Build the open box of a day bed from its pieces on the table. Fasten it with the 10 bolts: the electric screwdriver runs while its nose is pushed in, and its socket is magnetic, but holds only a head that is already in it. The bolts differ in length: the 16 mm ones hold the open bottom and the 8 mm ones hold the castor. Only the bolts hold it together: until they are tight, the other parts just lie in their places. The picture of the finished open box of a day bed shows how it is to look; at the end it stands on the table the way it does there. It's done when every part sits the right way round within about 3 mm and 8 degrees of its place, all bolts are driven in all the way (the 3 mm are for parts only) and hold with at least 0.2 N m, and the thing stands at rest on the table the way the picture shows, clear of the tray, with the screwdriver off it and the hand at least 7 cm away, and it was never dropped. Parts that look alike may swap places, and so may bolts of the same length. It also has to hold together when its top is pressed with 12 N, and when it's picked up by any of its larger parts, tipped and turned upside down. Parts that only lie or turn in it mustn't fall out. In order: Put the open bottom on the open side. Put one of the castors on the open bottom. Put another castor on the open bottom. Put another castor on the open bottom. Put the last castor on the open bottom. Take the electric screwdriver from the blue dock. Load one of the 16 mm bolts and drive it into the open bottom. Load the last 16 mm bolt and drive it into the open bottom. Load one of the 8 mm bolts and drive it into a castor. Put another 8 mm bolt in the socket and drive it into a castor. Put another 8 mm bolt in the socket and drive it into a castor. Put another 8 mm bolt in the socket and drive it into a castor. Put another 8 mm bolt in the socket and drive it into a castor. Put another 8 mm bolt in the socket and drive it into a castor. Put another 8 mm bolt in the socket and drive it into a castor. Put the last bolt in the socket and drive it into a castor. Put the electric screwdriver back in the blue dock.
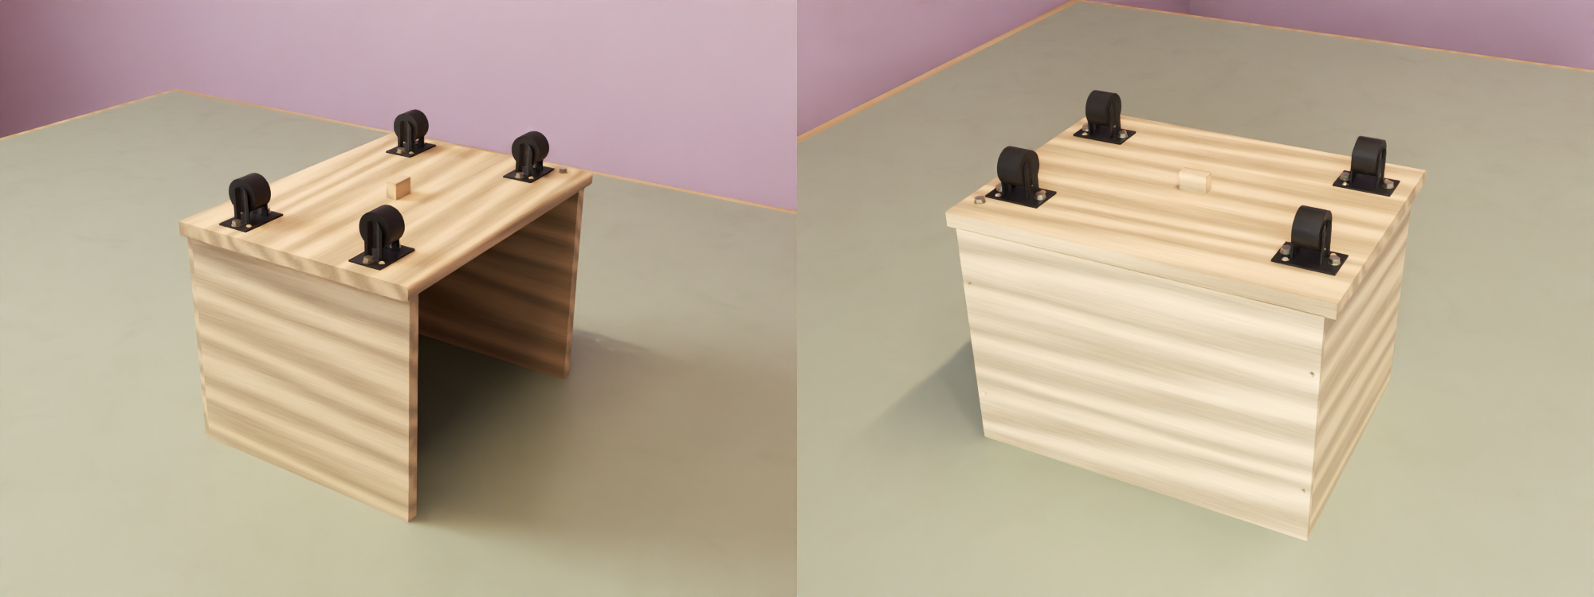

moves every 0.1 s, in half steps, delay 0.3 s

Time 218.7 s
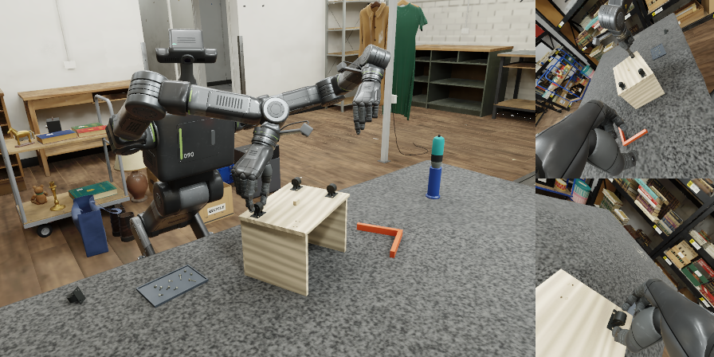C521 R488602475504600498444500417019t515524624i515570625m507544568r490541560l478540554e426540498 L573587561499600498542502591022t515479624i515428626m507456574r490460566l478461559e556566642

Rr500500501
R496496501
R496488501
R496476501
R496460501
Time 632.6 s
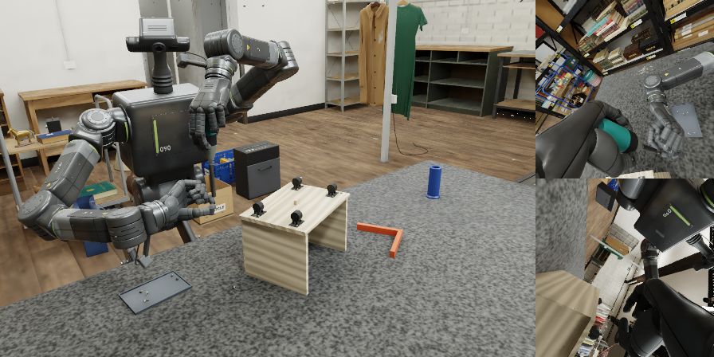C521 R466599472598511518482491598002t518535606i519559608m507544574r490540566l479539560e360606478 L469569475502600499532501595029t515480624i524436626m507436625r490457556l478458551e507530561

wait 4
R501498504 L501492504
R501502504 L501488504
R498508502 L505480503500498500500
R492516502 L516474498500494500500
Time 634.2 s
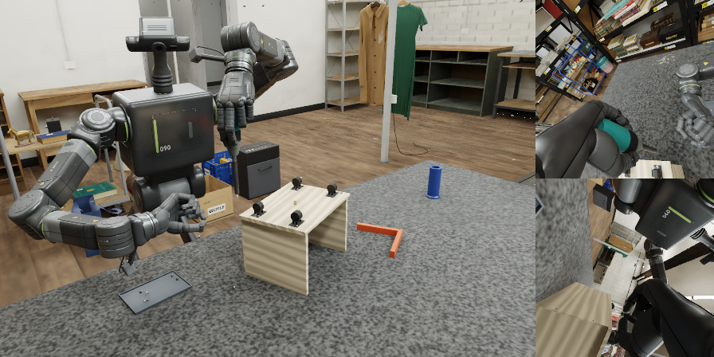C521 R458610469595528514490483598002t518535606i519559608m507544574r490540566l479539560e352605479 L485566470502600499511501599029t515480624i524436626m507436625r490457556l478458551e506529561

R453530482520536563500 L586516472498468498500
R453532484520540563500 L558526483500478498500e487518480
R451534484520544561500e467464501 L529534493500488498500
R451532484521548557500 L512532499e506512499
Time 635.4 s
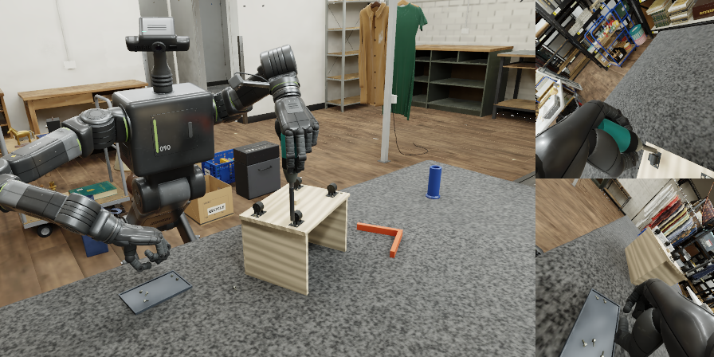C521 R426635456514599499586488549002t518535606i519559608m507544574r490540566l479539560e330584481 L511579461503600500474501597029t515480624i524436626m507436625r490457556l478458551e506538555

R489528498502516508500
R497522503
R498512502
R501504504 L499496504
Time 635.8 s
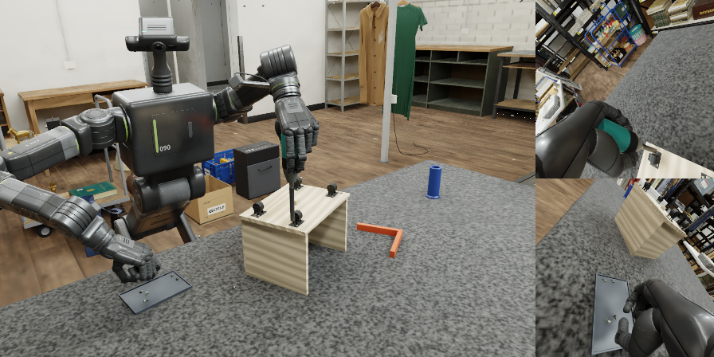C521 R418643453498600504598501519002t518535606i519559608m507544574r490540566l479539560e327582482 L511579461503600500474501597029t515480624i524436626m507436625r490457556l478458551e506538555

hold
hold
hold
hold
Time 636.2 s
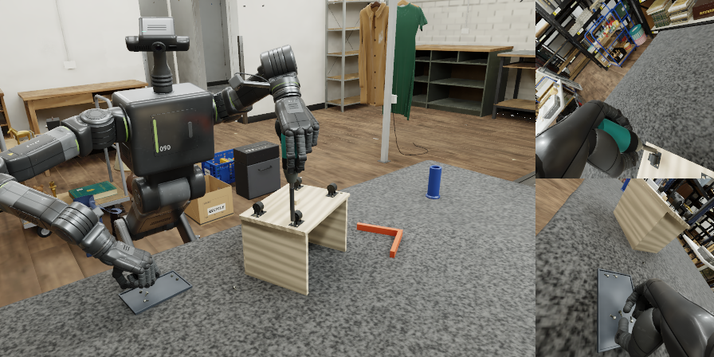C521 R417646453497600504599503516002t518535606i519559608m507544574r490540566l479539560e327583482 L511579461503600500474501597029t515480624i524436626m507436625r490457556l478458551e506538555

hold
hold
hold
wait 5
L501496506
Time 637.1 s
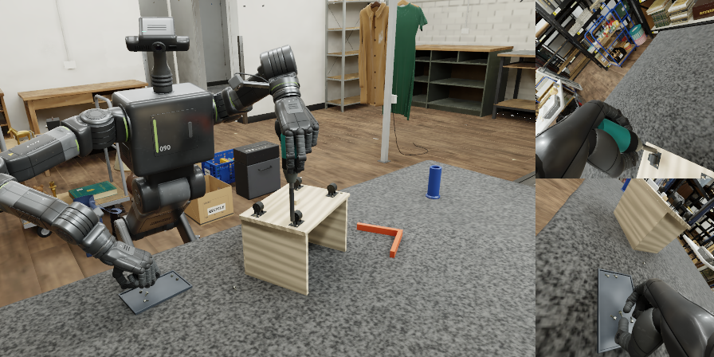C521 R417646453497600504599503516002t518535606i519559608m507544574r490540566l479539560e327583482 L511579461503600500474501597029t515480624i524436626m507436625r490457556l478458551e506538555

L504498509
hold
L504496507
hold
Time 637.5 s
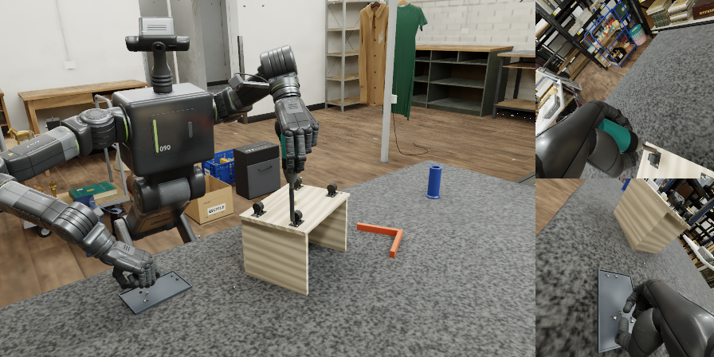C521 R417646453497600504599503516002t518535606i519559608m507544574r490540566l479539560e327583482 L511579461503600500474501597029t515480624i524436626m507436625r490457556l478458551e506538555

hold
hold
hold
hold
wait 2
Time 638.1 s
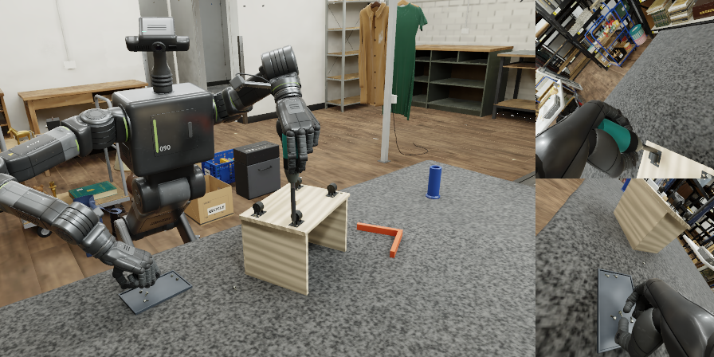C521 R417646453497600504599503516002t518535606i519559608m507544574r490540566l479539560e327583482 L512579461503600500474501597029t515480624i524436626m507436625r490457556l478458551e507538556

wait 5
L499496504
L499498504
L501500506
L503502505
L501502506
L499504504
L499506504
L501496504
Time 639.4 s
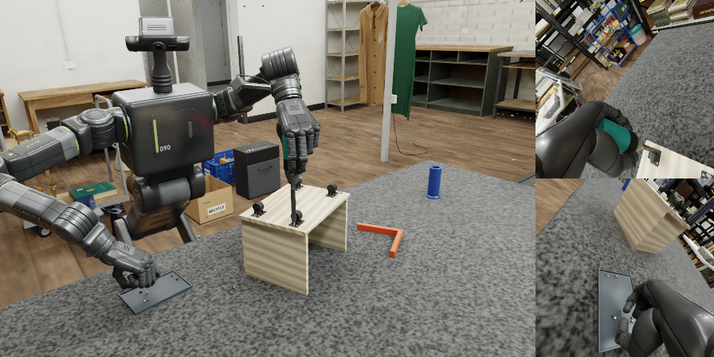C521 R417646453497600504599503516002t518535606i519559608m507544574r490540566l479539560e327583482 L512580461503600500474501597029t515480624i524436626m507436625r490457556l478458551e507538556

hold
hold
hold
hold
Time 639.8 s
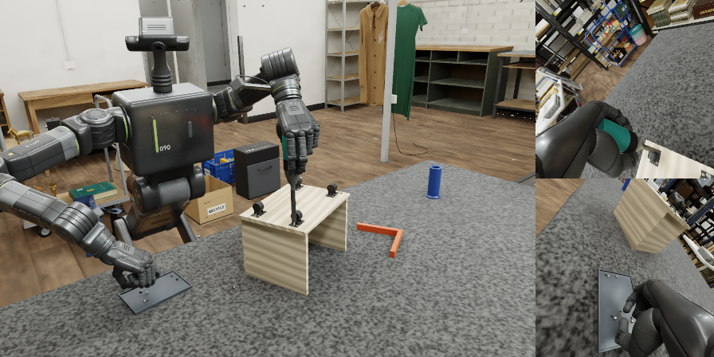C521 R417646453497600504599503516002t518535606i519559608m507544574r490540566l479539560e327583482 L512580462503600500474501597029t515480624i524436626m507436625r490457556l478458551e508538556

hold
hold
hold
hold
Lt502474493
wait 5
L498494502
L498490502
L497490503
hold
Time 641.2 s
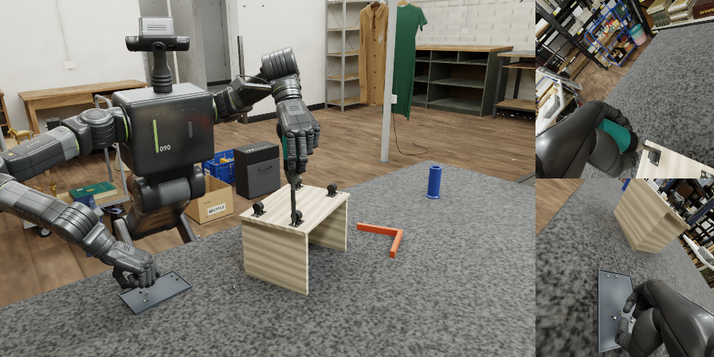C521 R417646453497600504599503516002t518535606i519559608m507544574r490540566l479539560e327583482 L512580462503600500474501597029t515480624i524436626m507436625r490457556l478458551e507538556

hold
hold
hold
hold
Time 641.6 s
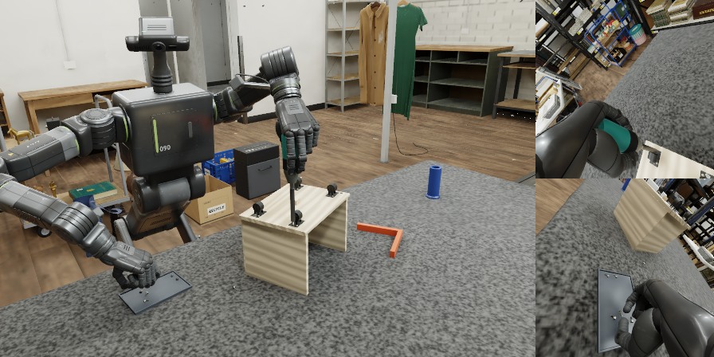C521 R417646453497600504599503516002t518535606i519559608m507544574r490540566l479539560e327583482 L511579461503600500474501597029t515480624i524436626m507436625r490457556l478458551e507538556

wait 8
L501496504
L503498503
L503500503
L503502503
L501502504
L501504504
L501508504
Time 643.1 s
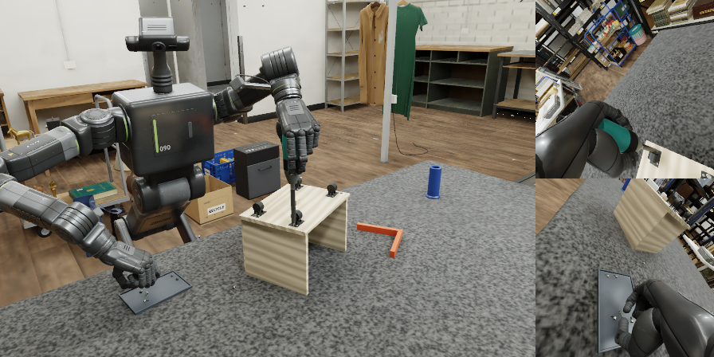C521 R417646453497600504599503516002t518535606i519559608m507544574r490540566l479539560e327583482 L512580461503600500474501597029t515480624i524436626m507436625r490457556l478458551e507538556

L501496504
hold
Lm499512495
hold
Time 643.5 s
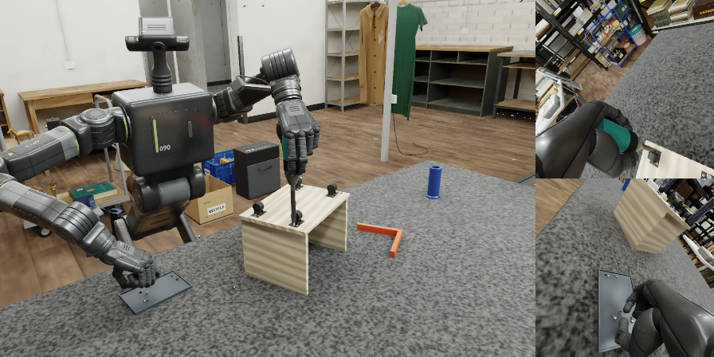C521 R417646453497600504599503516002t518535606i519559608m507544574r490540566l479539560e327583482 L512580461503600500474501597029t515480624i524436626m507436625r490457556l478458551e507538556

hold
hold
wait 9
L498492502
L497492503
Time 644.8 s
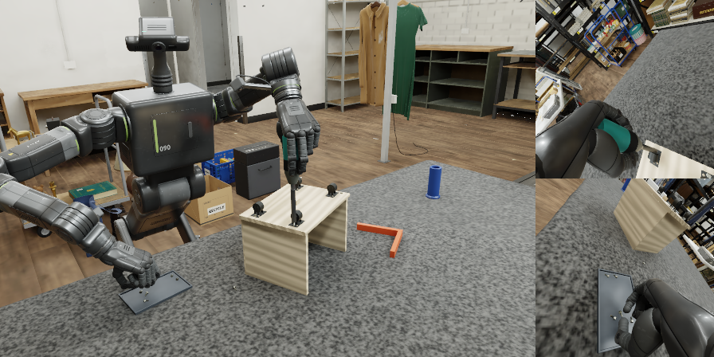C521 R417646453497600504599503516002t518535606i519559608m507544574r490540566l479539560e327583482 L512580461503600500474501597029t515480624i524436626m506436625r490457556l478458551e507538556

hold
hold
hold
hold
hold
